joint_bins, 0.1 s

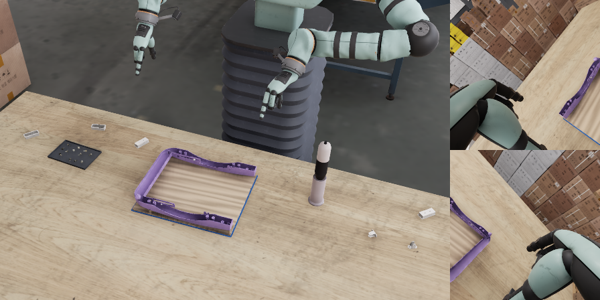R joints 13 70 -26 136 63 -89 85, 363 -282 343, 0 0 -100, 100 0 0, 61, tips 13 -11 103, 13 89 104, 5 36 63. L joints 49 54 -78 131 33 -86 111, 391 113 303, 21 -7 -98, -95 21 -22, 61, tips 13 11 103, 13 -89 104, 5 -36 63. Torso joints 447. Base. Camera 1507 424 1132, -71 -28 -64, -37 93 1

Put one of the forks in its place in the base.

128 128 128 128 128 128 128 192 128 128 128 128 128 128 128 128 128 128 128 128 128 128 127 128 192 128 128 128 128 128 128 128 128 128 128 128 152 128
